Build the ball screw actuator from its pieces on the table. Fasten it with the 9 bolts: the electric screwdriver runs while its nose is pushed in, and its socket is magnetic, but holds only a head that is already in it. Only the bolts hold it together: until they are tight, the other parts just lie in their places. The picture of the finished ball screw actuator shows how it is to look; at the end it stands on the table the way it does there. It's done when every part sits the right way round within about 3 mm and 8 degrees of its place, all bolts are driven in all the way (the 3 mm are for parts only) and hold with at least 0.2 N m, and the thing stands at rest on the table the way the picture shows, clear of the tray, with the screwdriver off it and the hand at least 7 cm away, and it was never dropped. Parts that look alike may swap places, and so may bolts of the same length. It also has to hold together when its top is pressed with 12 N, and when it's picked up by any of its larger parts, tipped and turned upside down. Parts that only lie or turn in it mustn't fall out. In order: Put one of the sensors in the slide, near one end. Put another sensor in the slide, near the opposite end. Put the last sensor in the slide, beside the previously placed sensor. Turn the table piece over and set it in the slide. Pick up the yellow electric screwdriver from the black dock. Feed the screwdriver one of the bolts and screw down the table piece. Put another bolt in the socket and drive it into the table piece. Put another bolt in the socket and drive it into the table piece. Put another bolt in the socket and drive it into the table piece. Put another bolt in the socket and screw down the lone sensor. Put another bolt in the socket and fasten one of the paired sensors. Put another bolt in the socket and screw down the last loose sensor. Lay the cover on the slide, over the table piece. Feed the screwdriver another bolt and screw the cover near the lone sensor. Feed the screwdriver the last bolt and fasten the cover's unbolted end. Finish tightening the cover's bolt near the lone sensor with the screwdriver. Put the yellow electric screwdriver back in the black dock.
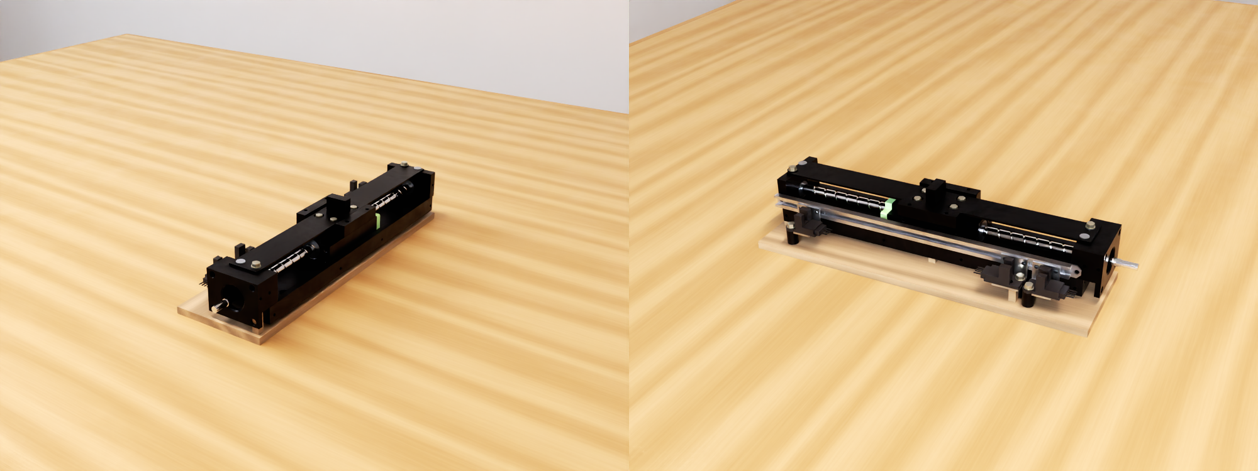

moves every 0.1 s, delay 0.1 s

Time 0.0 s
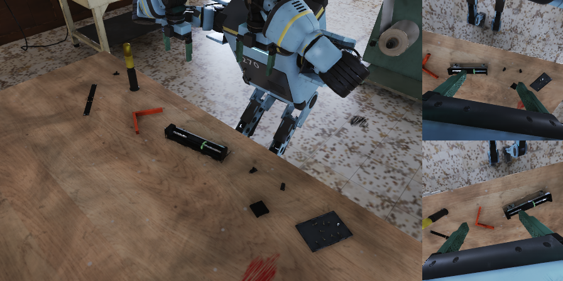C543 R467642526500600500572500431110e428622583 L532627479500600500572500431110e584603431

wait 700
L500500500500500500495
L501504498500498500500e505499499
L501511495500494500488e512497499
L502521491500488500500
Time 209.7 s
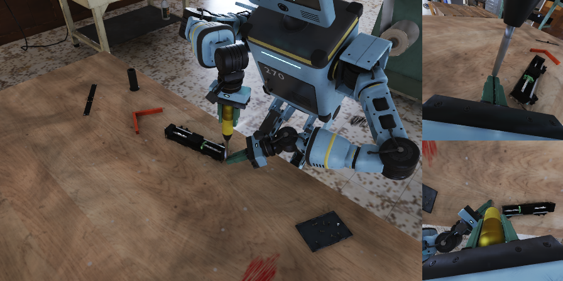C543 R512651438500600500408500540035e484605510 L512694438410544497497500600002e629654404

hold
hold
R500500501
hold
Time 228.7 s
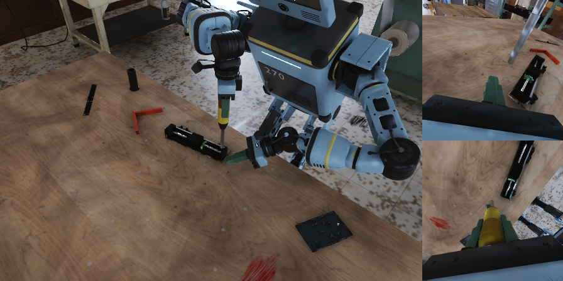C543 R507645446500600500499500600035e482597516 L512694438410544497497500600000e629654404

R471498543
R472499543
R472500543
R472500542
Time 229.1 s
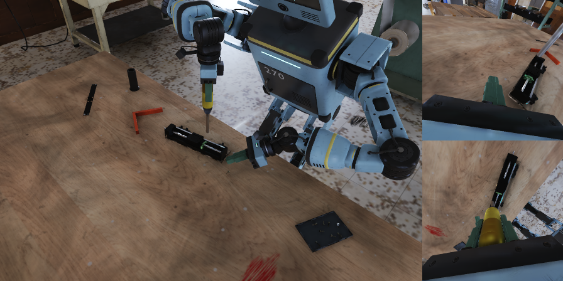C543 R495645465500600500499500600035e468597534 L512694438410544497497500600000e629654404

R474499543e481502545
R476497544
R476497544
R474497542
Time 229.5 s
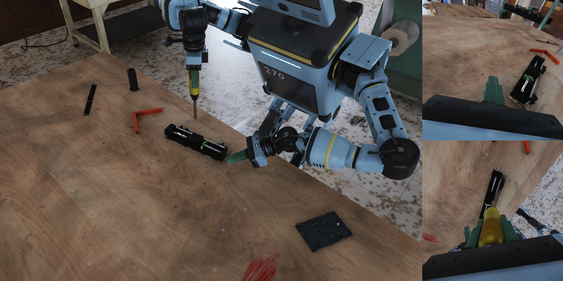C543 R483644484500600500499500600035e459598554 L512694438410544497497500600000e629654404

R472497543
R472497545e495510549
R473497545
R473498543
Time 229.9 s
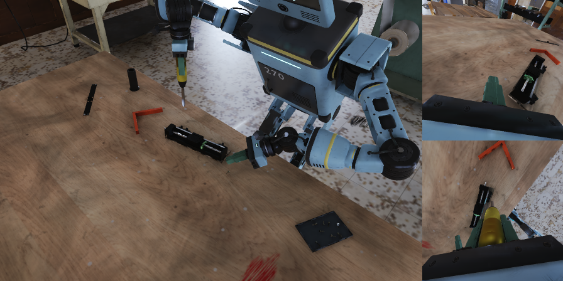C543 R471644503500600500499500600035e455603575 L512694438410544497497500600000e629655404

R473498543
R473498543
R473497542e507514539
R472496541
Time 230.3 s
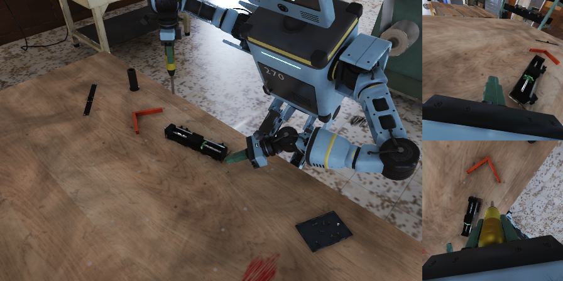C543 R459643522500600500499500600035e455610594 L512694438410544497497500600000e629655404

R473497538
R475499534
R482499526
R489499518
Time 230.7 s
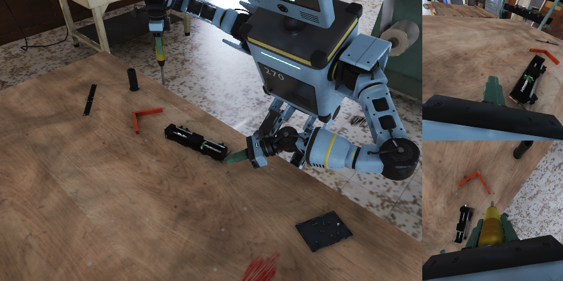C543 R448643538500600500499500600035e459617607 L512694438410544497497500600000e629655404

R495499510
hold
hold
hold
R500499500
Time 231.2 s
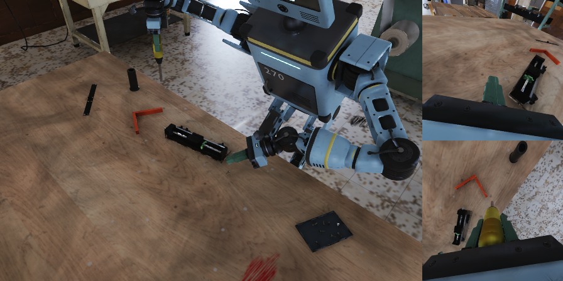C543 R446643542500600500499500600035e460619611 L512694438410544497497500600000e629655404

hold
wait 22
L500501499500493498500
L500503497501481494500
L501505496502472491500
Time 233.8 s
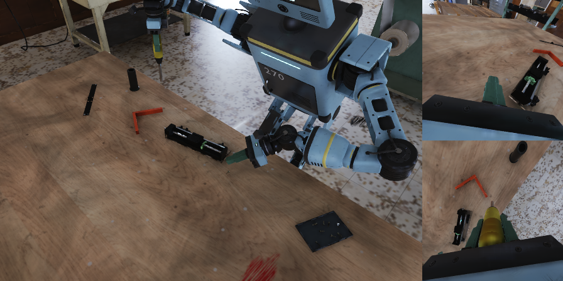C543 R446643542500600500499500600035e460619611 L512694437412546490489500599000e628655404

L502504495503468490500
L503504496504466490500
L503505497506464490500
L504505498508463490500
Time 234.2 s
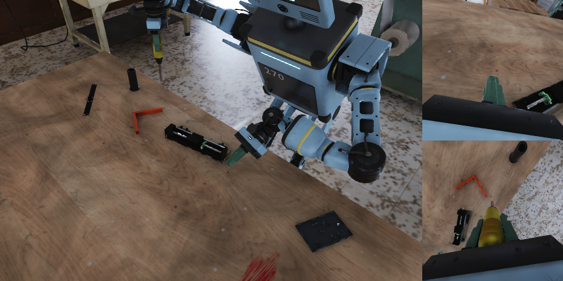C543 R446643542500600500499500600035e460619611 L513696435433560455444500583000e610662407

L505505499509463491500
L505504500509462493500e457508524
L505505501510462494500e460489518
L505505502511463495500e463467508
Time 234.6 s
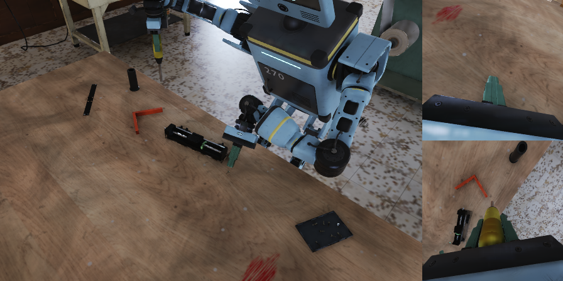C543 R446643542500600500499500600035e460619611 L515698435472573438408500540000e589667417

L504504502512463497500e469463504
L504503503512463500500e477473505
L503503504512463501500e485483505
L503504505512463503500e489483503
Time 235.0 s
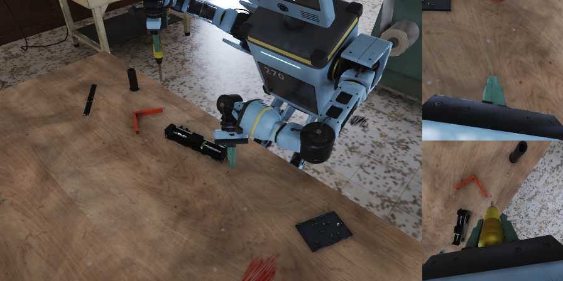C543 R446643542500600500499500600035e460619611 L517700436508584446401500485000e576654420

L501504506512464505500e494479500
L500504507511464506514e497477498
L499503506510463507506e500476496
L498504506509463509500e506488493
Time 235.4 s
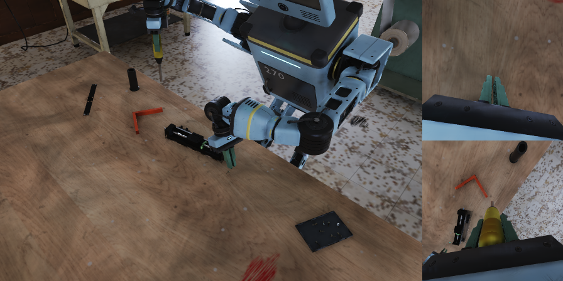C543 R446643542500600500499500600035e460619611 L517702439525593471424500434013e572646420

L497503505507464510494
L497504505506464511500
L496503504504463512500
L496504504503463512504e516508491
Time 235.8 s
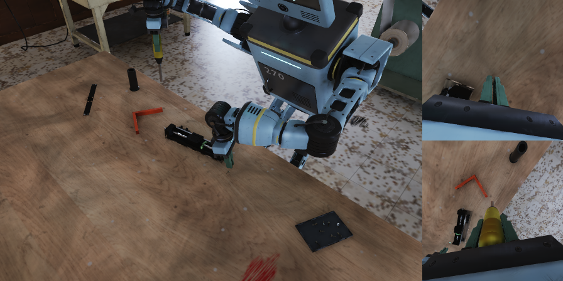C543 R446643542500600500499500600035e460619611 L516704441519598494471500404005e576645417

L495504503501464512500
L495503502499464512500
L495503501498464512500
L495504501496464511500
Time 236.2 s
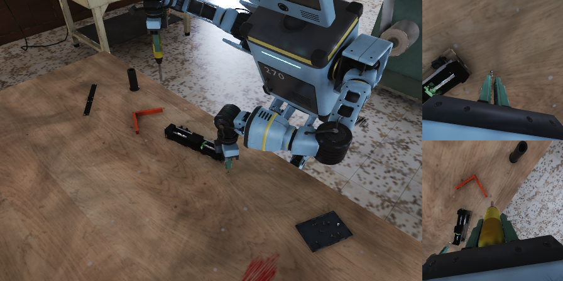C543 R446643542500600500499500600035e460619611 L514705442502600500527499404007e583649413

L496507500495466510500
L497511499496473508505e503506500
L499513499498485504500
L500511500499495501497
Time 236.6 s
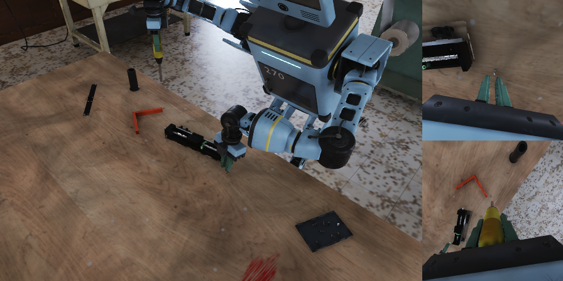C543 R446643542500600500499500600035e460619611 L512709442490599491566500425012e586652413

L500506500
hold
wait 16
L500501500
L500504498
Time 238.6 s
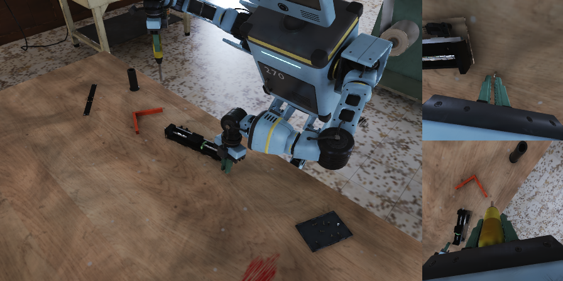C543 R446643542500600500499500600035e460619611 L512711442490599491567500426009e586654413

L500507497
L501507498
L501506499
L501505499
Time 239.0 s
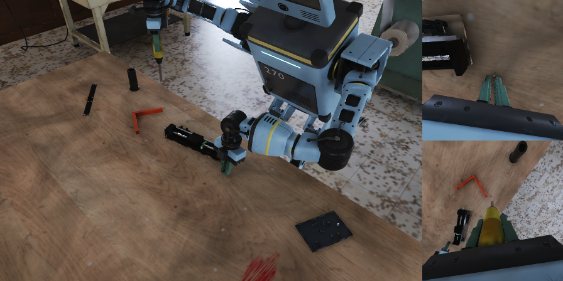C543 R446643542500600500499500600035e460619611 L512714441490599491567500426009e587655413

L500504499
L500502500
hold
L500502500500500500491
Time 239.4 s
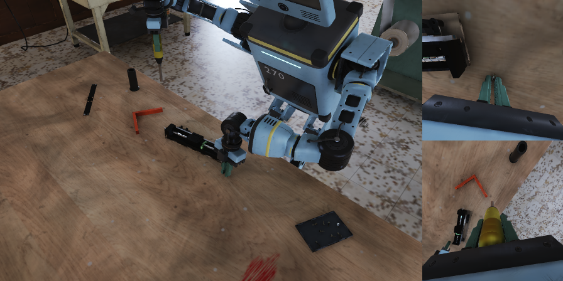C543 R446643542500600500499500600035e460619611 L512715441490599491567500426009e587655413

hold
hold
hold
hold
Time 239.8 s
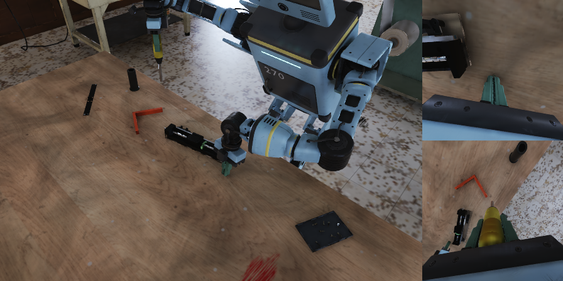C543 R446643542500600500499500600035e460619611 L512715441490599491567500426002e587655413

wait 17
L501497500500501500500
L501488500500503500500
L501482500500511499500
L501485501501525498500
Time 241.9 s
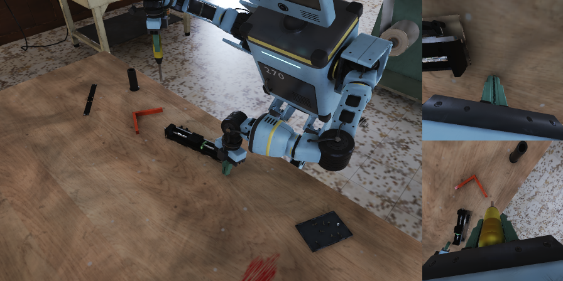C543 R446643542500600500499500600035e460619611 L512713441490599491566500425002e587654413

L501490502501534498500
L502493501501536499500e504490495
L502493500501536499500
L502494500500536498500
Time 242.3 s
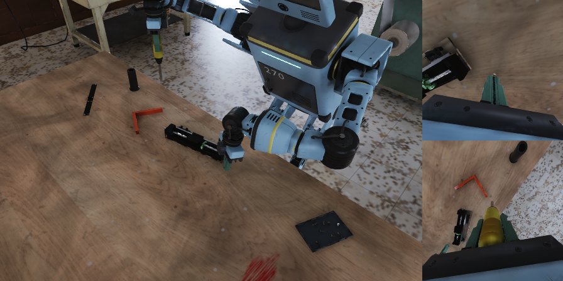C543 R446643542500600500499500600035e460619611 L513708442489599497526500403002e589650411

L502494500500537498500
L502494500500537498500
L502494499499536498500e499491499
L502495500499536499500
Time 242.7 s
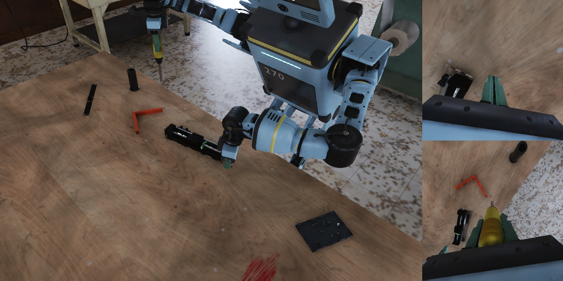C543 R446643542500600500499500600035e460619611 L513705441492600503470501405002e589648410

L502494500499537499500
L502493500498537498500
L501493499498536498500
L502495498497536498500e495490501
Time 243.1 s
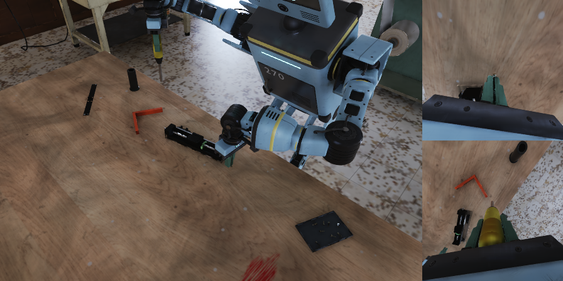C543 R446643542500600500499500600035e460619611 L514702441497600504424501435002e588645410

L503495498495537498500
L503495498494537499500
L502495497493536499500
L501496496492535500500
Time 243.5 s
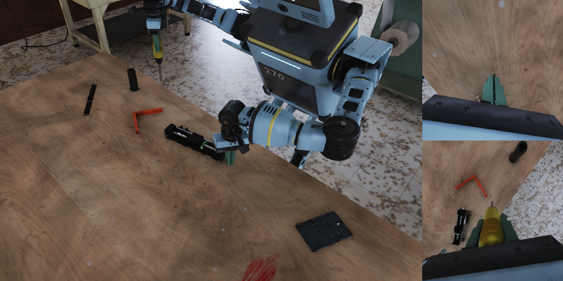C543 R446643542500600500499500600035e460619611 L515700441501600498401500486002e586641411

L500496496490535502500e501489499
L499496496489535503500
L499495497489534505500
L499495497489534507500
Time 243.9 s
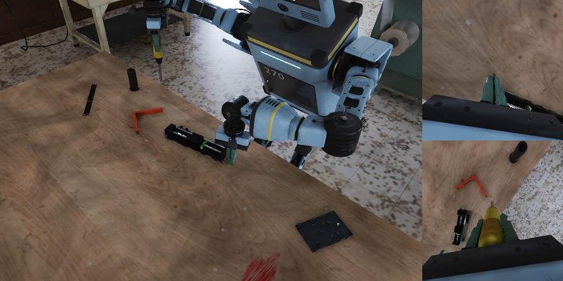C543 R446643542500600500499500600035e460619611 L515698439494599485408501539002e586637410

L498496497488533510500
L497496498488532513500e522495491
L497496498489531516500
L497496499490529519500
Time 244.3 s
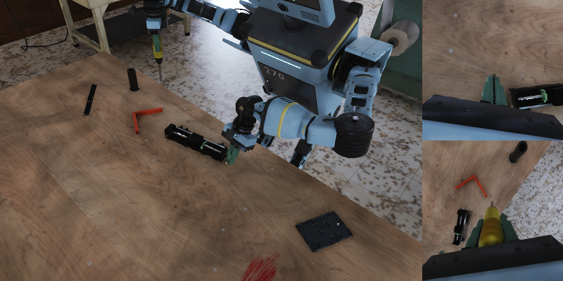C543 R446643542500600500499500600035e460619611 L514696438470592476438501579002e593635407

L498498500491524519500
L498497500494517517500
L498498500496512515500
L498499500497511514500
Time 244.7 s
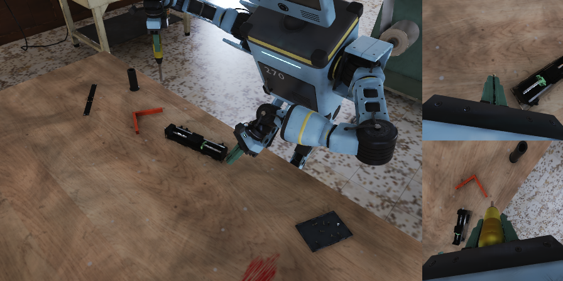C543 R446643542500600500499500600035e460619611 L513695437439577481471500596002e608638403

L498499500497510515500
L499499500497508516500
L499499500498507517500
L499498500499507517500
